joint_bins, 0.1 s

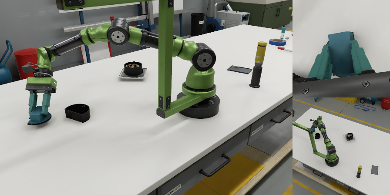R joints -54 67 -20 48 33 93 42, 310 520 813, -46 45 -77, 70 72 0, 36. Camera -573 751 1269, 69 -58 -44, -65 -76 -2

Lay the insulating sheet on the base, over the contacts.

128 127 128 128 127 129 128 0
